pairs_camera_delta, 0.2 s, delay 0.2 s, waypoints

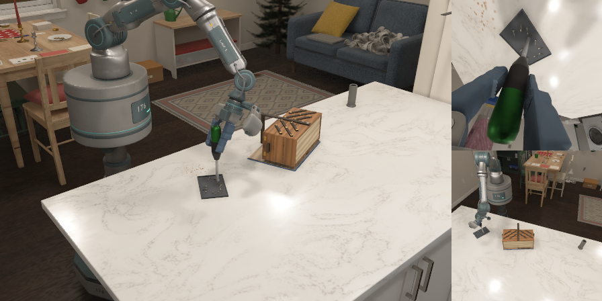R -24 -7 1621, -35 93 12, 70 35 -63, 36. Base. Camera 1674, -1 -88 -47

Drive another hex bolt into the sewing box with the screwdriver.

position x=-41 y=+25 z=-35 rotation rx=+17.1 ry=+12.5 rz=-5.4 grip=-36 | base forward=+0 left=+0 turn_left=+0.0
